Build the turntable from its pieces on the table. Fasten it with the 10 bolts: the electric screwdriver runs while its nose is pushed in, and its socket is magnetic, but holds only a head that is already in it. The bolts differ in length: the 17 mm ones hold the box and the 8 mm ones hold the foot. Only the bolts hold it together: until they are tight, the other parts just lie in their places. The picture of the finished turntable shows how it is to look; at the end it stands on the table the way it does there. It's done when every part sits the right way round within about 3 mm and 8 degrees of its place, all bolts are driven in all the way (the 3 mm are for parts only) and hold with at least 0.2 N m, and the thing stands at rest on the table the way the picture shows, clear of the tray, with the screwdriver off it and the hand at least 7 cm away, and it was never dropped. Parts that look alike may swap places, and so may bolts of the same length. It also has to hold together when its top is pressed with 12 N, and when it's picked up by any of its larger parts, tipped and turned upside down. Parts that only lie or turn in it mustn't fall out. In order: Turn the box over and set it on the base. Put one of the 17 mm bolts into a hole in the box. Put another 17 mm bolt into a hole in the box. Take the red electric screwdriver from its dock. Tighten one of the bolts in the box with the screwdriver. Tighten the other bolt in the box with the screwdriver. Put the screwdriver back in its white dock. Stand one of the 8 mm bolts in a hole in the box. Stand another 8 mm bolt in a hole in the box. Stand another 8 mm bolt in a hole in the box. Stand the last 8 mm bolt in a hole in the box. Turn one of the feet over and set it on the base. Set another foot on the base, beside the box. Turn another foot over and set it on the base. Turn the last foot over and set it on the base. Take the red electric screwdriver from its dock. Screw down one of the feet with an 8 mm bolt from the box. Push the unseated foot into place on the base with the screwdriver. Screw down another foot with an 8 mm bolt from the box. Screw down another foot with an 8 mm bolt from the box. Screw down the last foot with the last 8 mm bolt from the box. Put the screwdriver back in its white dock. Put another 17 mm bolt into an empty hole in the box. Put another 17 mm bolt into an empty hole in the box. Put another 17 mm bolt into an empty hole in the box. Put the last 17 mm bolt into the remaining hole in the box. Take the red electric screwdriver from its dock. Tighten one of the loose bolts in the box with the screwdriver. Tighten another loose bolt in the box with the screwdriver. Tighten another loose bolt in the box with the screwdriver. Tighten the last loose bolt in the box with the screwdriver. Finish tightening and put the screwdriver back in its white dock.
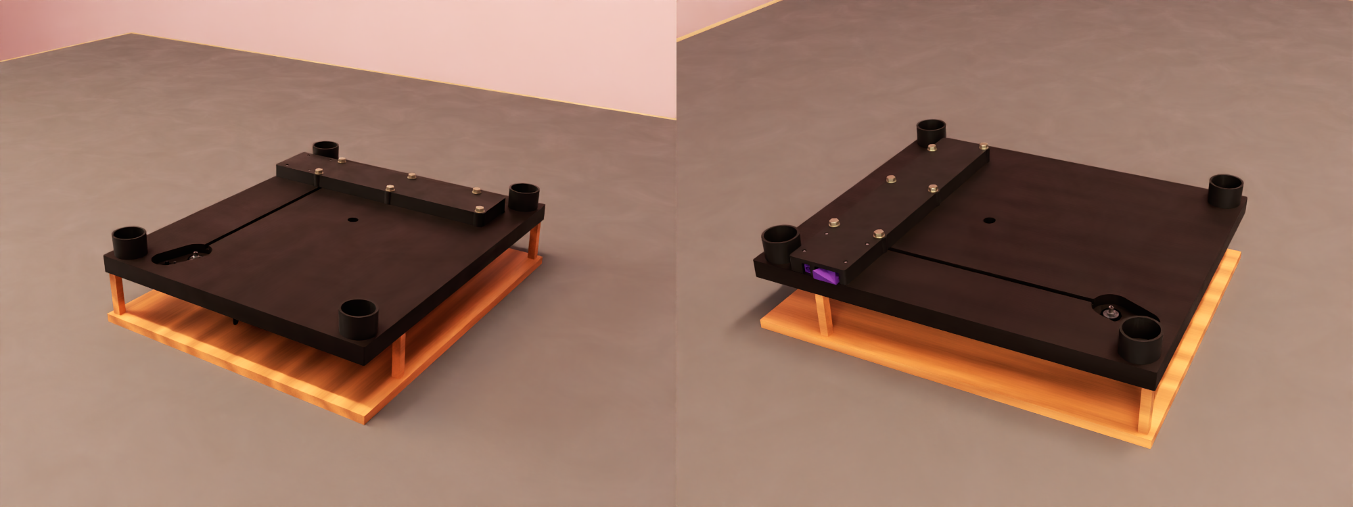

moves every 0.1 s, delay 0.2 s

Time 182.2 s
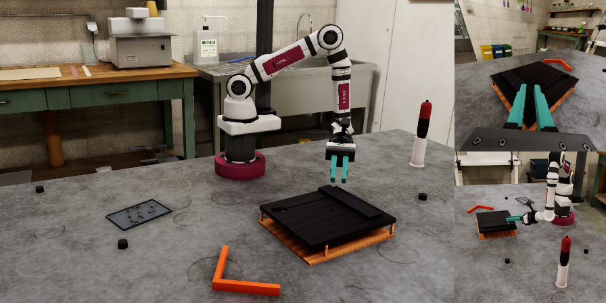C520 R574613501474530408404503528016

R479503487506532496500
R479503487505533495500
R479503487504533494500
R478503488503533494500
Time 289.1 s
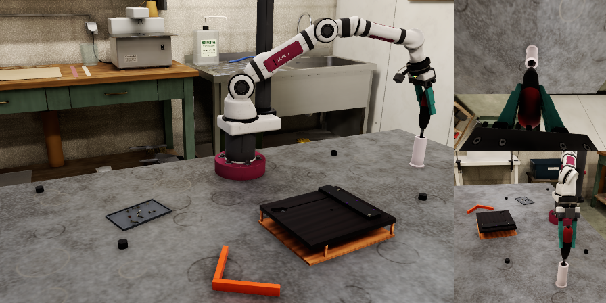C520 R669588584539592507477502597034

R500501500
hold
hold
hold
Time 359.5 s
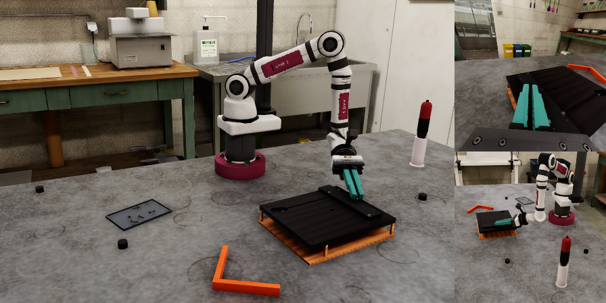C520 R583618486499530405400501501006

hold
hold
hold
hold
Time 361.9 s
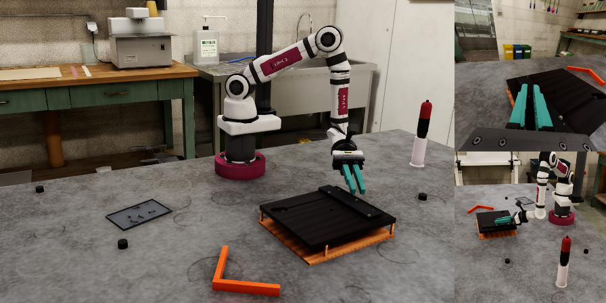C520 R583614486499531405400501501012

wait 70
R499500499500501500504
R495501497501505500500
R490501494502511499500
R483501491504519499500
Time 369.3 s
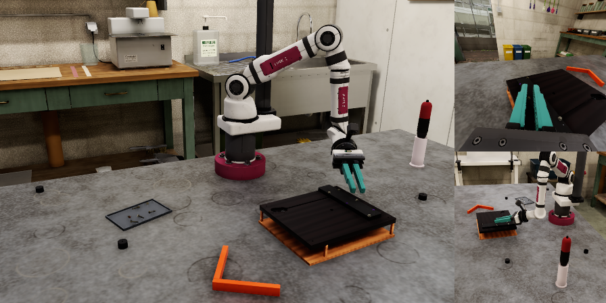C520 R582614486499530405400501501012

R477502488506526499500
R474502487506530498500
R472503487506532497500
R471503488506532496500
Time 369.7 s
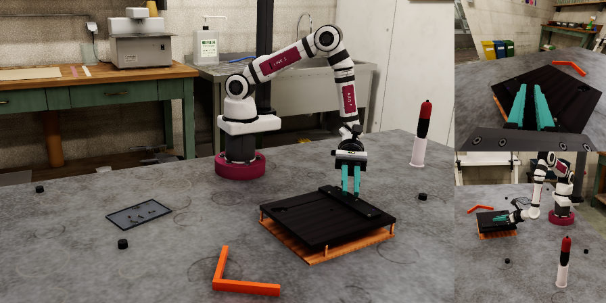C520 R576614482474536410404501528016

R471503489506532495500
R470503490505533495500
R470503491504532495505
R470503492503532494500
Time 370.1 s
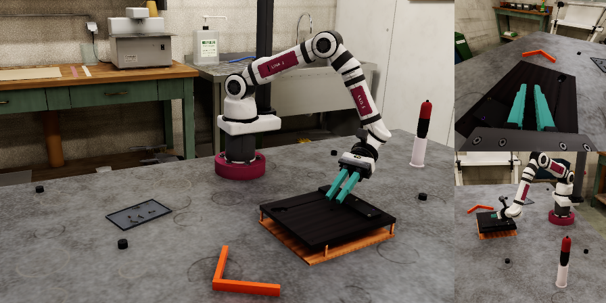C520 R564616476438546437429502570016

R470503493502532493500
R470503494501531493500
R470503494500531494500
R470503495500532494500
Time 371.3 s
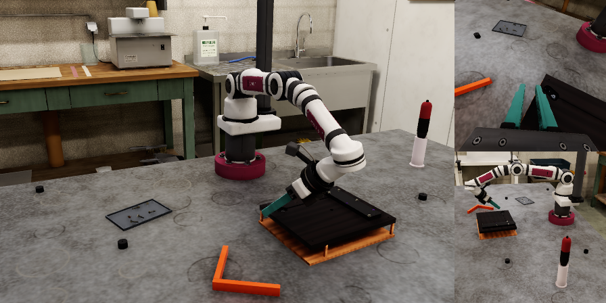C520 R524619468446572544565502576021

R471503504494532497500
R471502505493532498500
R471502505493532499500
R472503505493532500500
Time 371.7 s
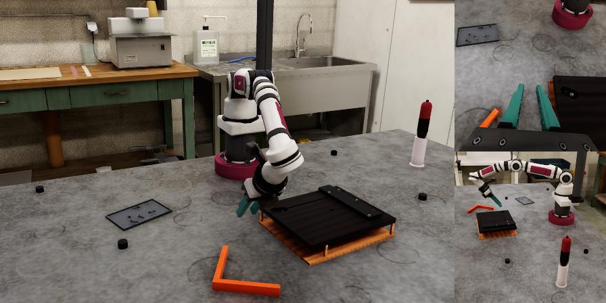C520 R512620468473578556591502541026

R473503506493531500500
R473502507493531501500
R473502508493532502500
R473503509493532503500
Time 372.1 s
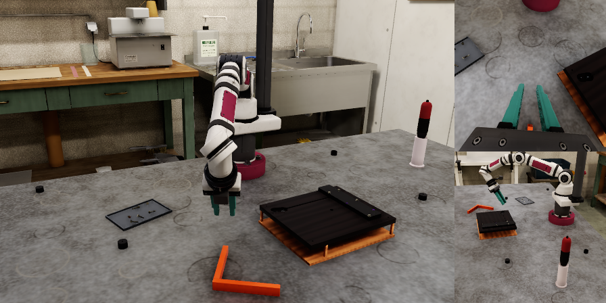C520 R497621471505585552599502487026

R474503510494532504500
R474502511495532505500
R475502512495532506500
R475502513496532506500
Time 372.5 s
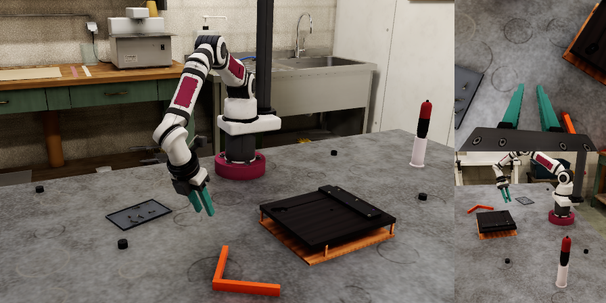C520 R484622475524590535581502441026

R475503514497532506500
R475503514498532507500
R476503515498532507500
R477502516499532507500
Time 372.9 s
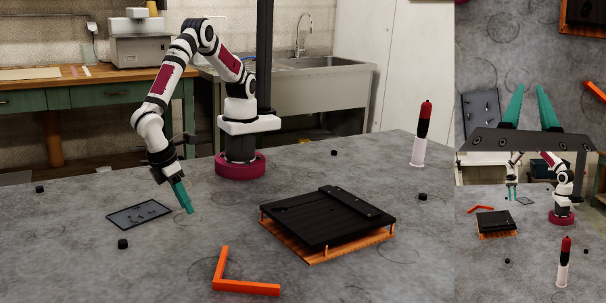C520 R472623482529594516542502409026

R477502516501532508500
R478503516502531508500
R480503517502532507500
R480503519503532507500
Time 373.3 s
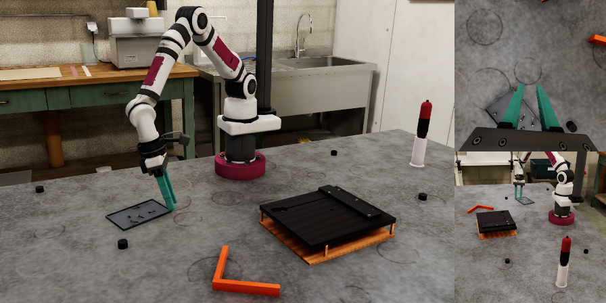C520 R462624489523597501494502400026

R480503519504532507500
R481503519504532507500
R482503519505531506500
R483502519506530505500
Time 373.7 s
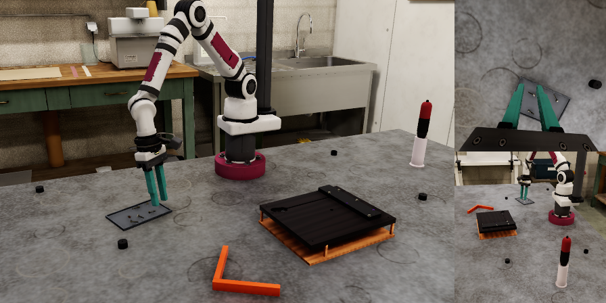C520 R453625498512599496447503415026

R485502518506528504500
R489502513504521503500
R493501508503512502500
R497500504502505501500
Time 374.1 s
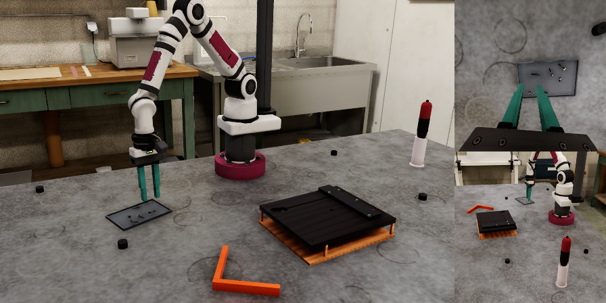C520 R447626507503600499414503448026

R499500501
hold
hold
hold
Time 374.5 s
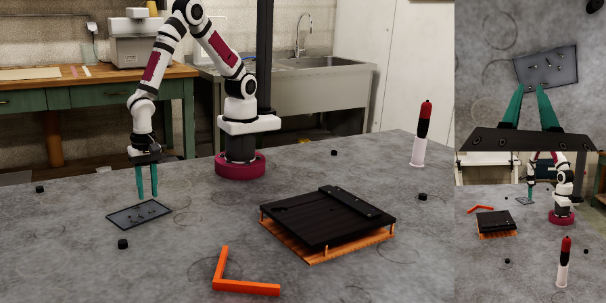C520 R445626509502600502409502458026

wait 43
R500500500500501500486
R499502501500502500500
R499505502500503500500
R499507502500503500500
R499509502500503501500
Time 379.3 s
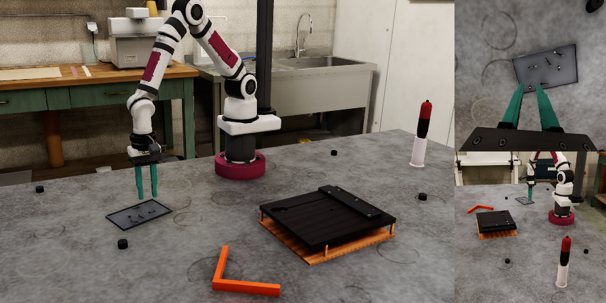C520 R445627509502600502409502459026

R499509501
R500509500
R500507499
R500506500
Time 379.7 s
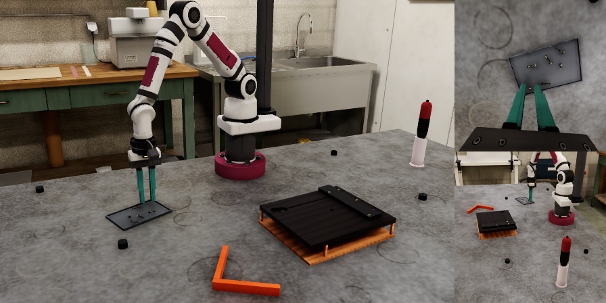C520 R444630510501600502407502463012

R500504500
R500502500
hold
R500501500500500500488
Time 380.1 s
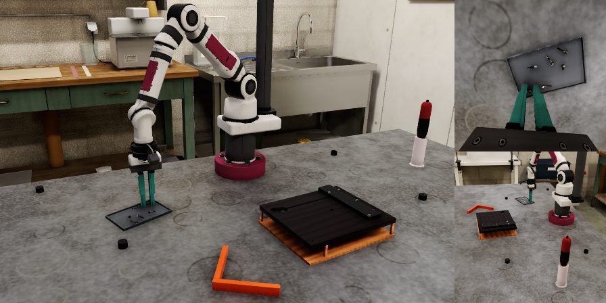C520 R444633510501600502407502463012

hold
hold
hold
hold
hold
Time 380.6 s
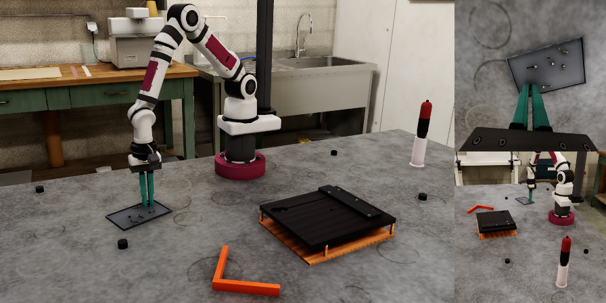C520 R444633510501600502407502463006

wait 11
R500500500
R500496500
R501491499500499500500
R503487496500494500500
R506486492500487500500
R511489486500479499500
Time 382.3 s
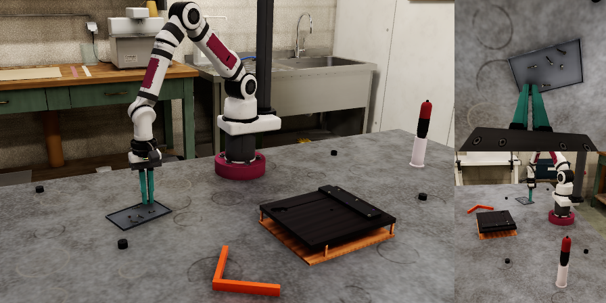C520 R445631510501600502407502463006

R515492481500473499500
R518495480500469499500
R520496480499467499500
R520497480499467499500
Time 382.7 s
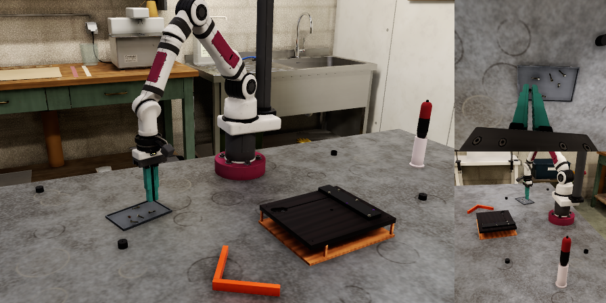C520 R449626504500600502422502437006

R520497480499467499500
R521496481499467498500
R522496482499467497500
R523497482500467497500
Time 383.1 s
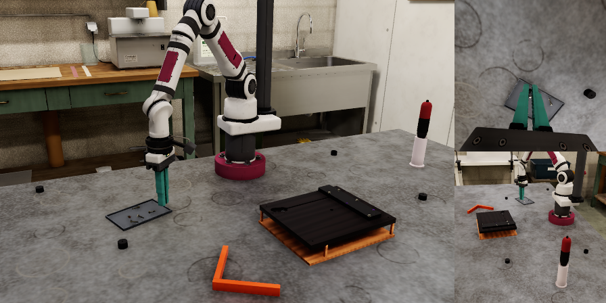C520 R458624493500600502469502405006

R523497483500467498500
R524497484500467497500
R525496485500467496500
R525496486501467496500
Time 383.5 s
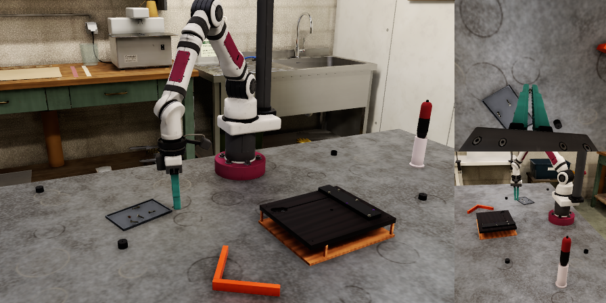C520 R468623485502600503519503402006

R526497486502468497500
R527497487502468497500
R527497488502467496500
R527496489503467496500
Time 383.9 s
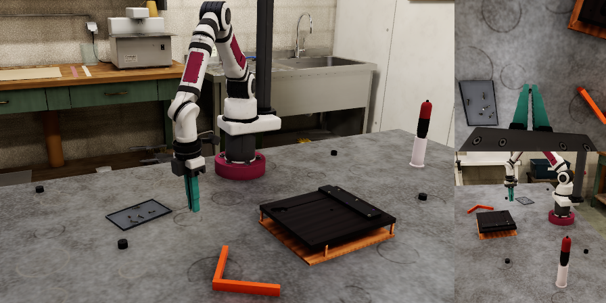C520 R479621478504600507564503423006

R528496490504468497500
R528497491505468497500
R528497491506467498500
R528496492506468499500
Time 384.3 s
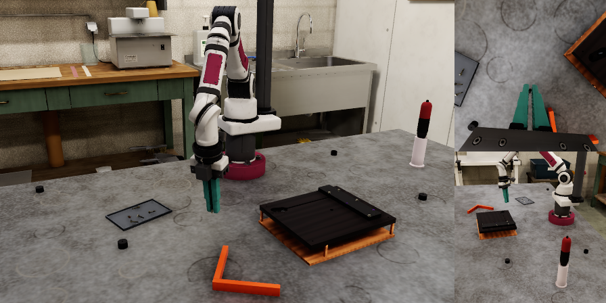C520 R492620472503599515593503464006

R528497493506468499500
R528497494507468500500
R529497495508468501500
R529497496508469502500
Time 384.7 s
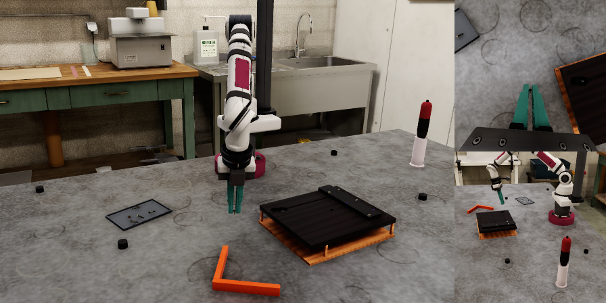C520 R506618469494597524599503514006

R529497497507469503500
R529497498507468505500
R530496499507468506500
R529497500507469507500
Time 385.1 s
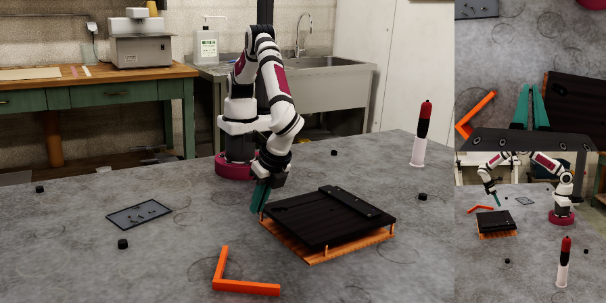C520 R520617468476593529581503559006

R529498501506469508500
R530497502505469509500
R529497502504470510500
R529497503503470511500
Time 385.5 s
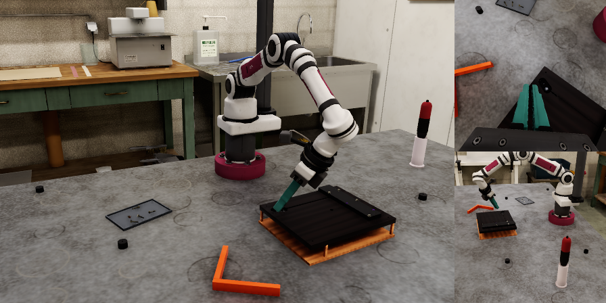C520 R533616468453586520544503590006

R529497504502469511500
R528497505500470512500
R528497506499471513500
R529497507498470513500
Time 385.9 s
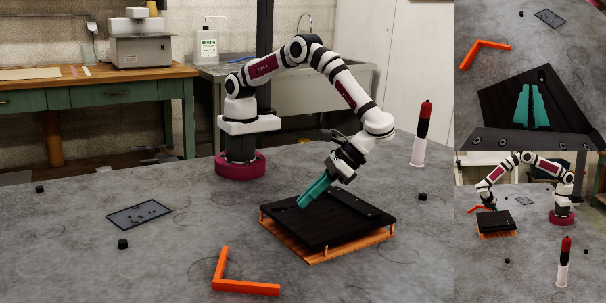C520 R547615471434575496497503600006

R528497507496470512500
R528496508494471512500
R528496509492471512500
R527497509491471512500
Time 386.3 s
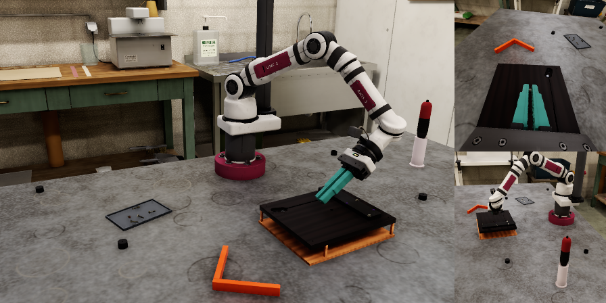C520 R559614475430560461453503588006

R526497510490472511500
R524498511489474510500
R521500510490477508500
R515504507492483505500
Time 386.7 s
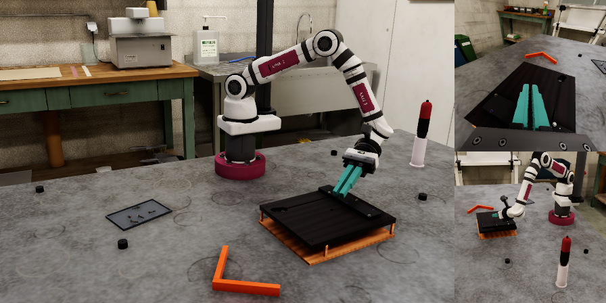C520 R570613480446540426420502560006

R509507504495490503500
R504507502
R501505501500499500500
hold
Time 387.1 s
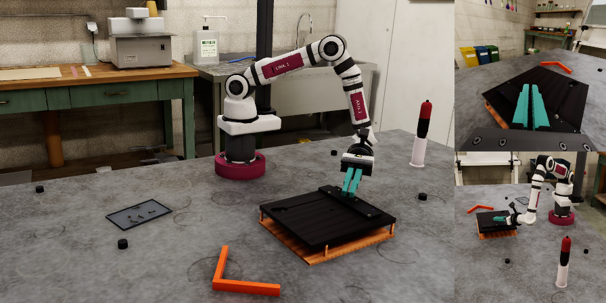C520 R576615483462528412408501540006

hold
R499500500500500500500
hold
hold
hold
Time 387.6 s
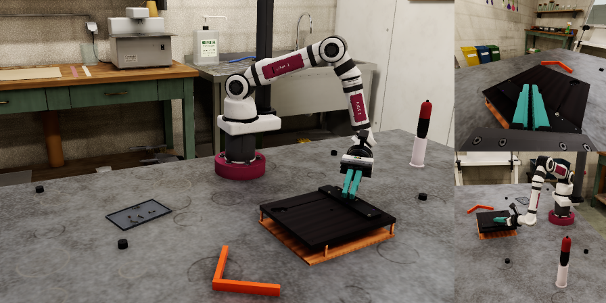C520 R576616483462528412408501540006

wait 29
R500501500
R500504499501500499500
R500506499501500498500
hold
hold
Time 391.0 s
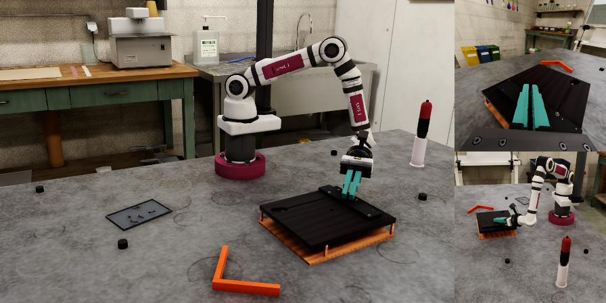C520 R576617483462529412408501540006

hold
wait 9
R499500500501499500500
hold
hold
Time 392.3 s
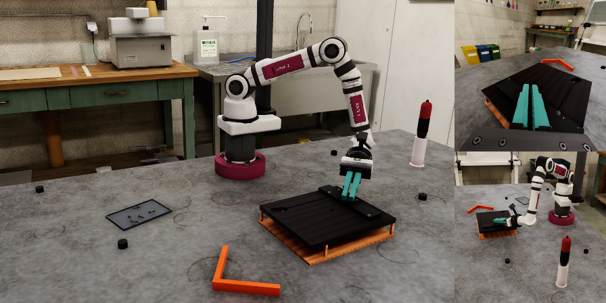C520 R576618483463530412408502540006

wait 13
R500501500
hold
R500501500
R500501500
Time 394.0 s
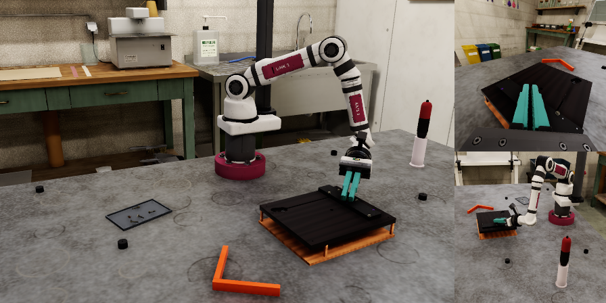C520 R575618483463531412408502539006

R500501500
R500501500
R500501500
R500502500
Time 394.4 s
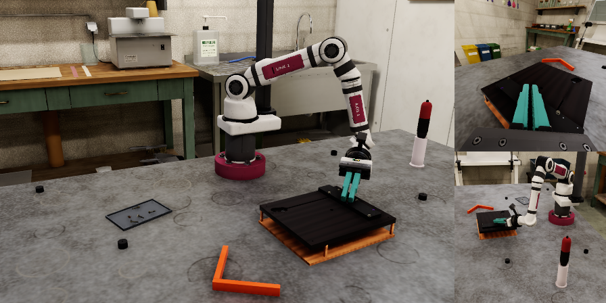C520 R575618483463531412408502539006

hold
hold
hold
hold
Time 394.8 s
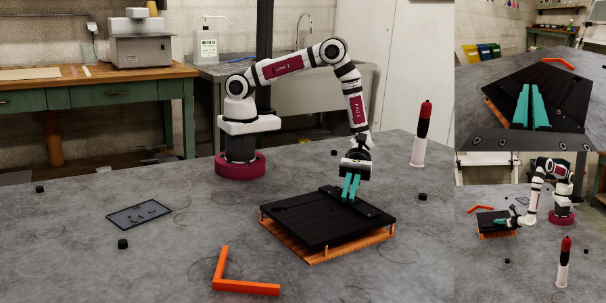C520 R575619483463531412408502539006

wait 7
R500500500500500500515
R500500500500500500506
hold
hold
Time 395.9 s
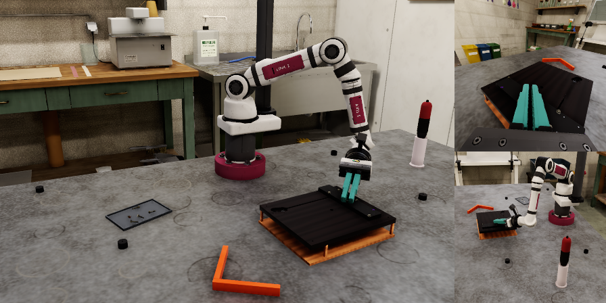C520 R575619483463531412408502539006

hold
R500499500
R500497500
R500494500
R500491500
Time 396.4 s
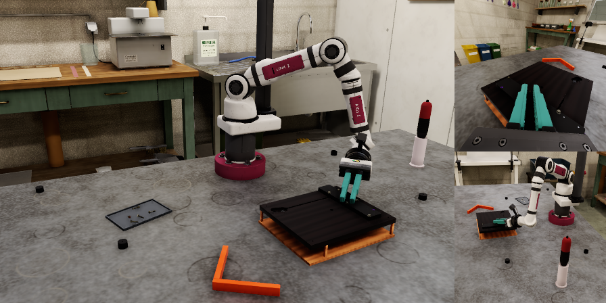C520 R575619483463531412408502539012

R500491500
R500492500
R500494500
hold
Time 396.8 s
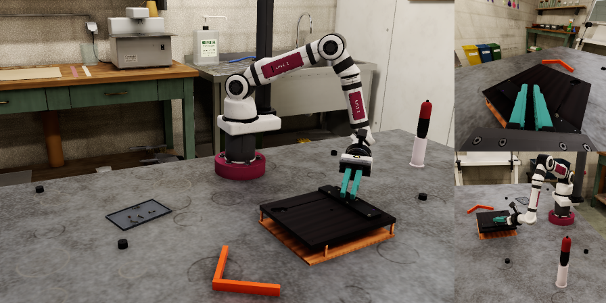C520 R575615483464531412408502539012

hold
hold
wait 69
R499500500500501500504
R496501498502504499500
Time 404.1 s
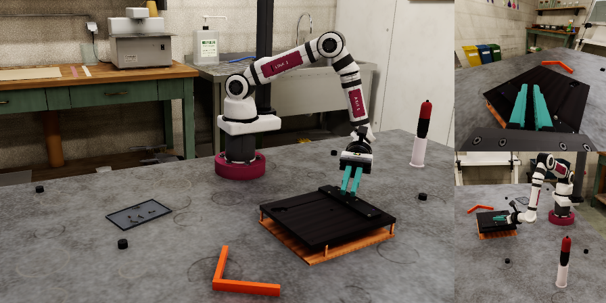C520 R575614483463531412408502539012

R492501495505509497500
R487501491508517495500
R481502488511523493500
R477503487511526490500
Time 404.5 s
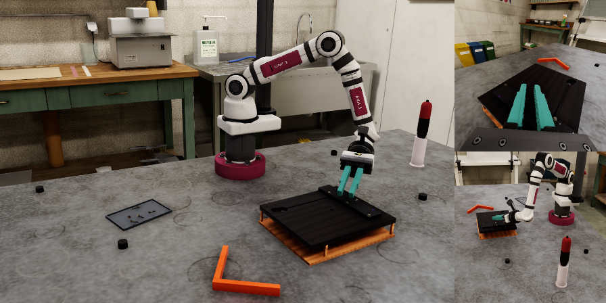C520 R574614482458534416411502545016

R476503487511528489500
R475503488510529488500
R474503489508529487500
R473503489506530487500
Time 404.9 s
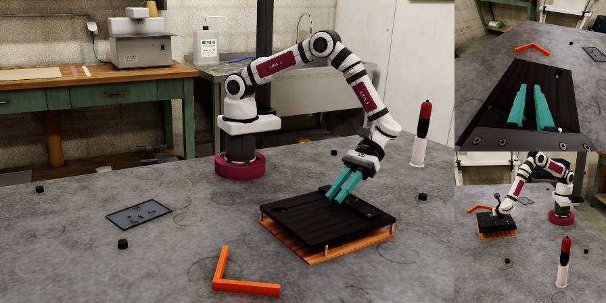C520 R564615475435556449440503580016

R474503489504530487505
R473503489502530487500
R472503490501530487503
R472503491500530487500
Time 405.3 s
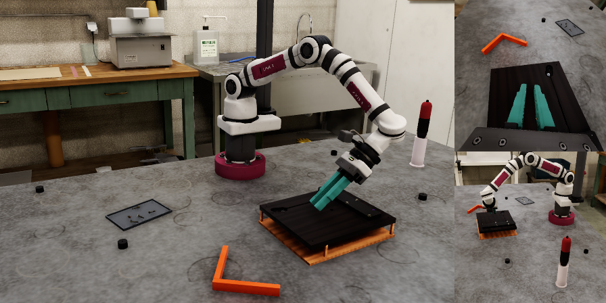C520 R552616469433573486482503598021

R471503492498530488500
R471503492497530489500
R470503493496531490500
R470503494495531491500
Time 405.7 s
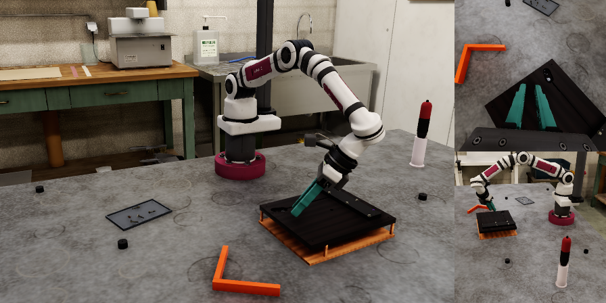C520 R540617464449585513529503596019

R470503495494531492500
R470503496493532493505
R469502497492532494503
R469503497492531495500
